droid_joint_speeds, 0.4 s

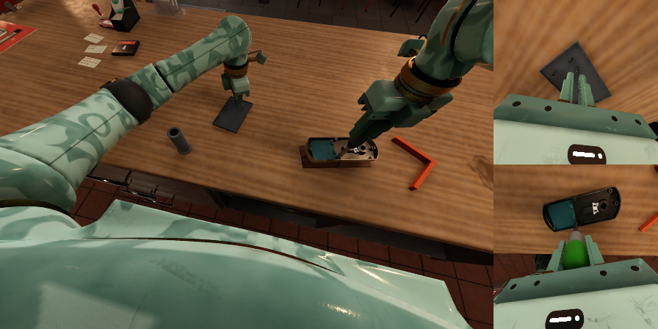R joints 101 49 -81 121 134 -120 -82, 443 -196 174, 0 0 -100, 25 -97 0, 35. L joints 74 19 -60 72 101 -123 -154, 598 143 36, 0 0 -100, -86 -51 0, 10. Torso joints 231. Base. Camera 172 13 482, 40 9 -91, 23 -97 0

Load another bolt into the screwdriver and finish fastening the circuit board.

[0.00, 0.00, 0.00, 0.00, 0.00, 0.00, 0.00, 0.77, -0.02, -0.01, 0.00, -0.03, -0.04, 0.04, -0.06, 0.91, 0.000, 0.000, 0.000, 0.000]
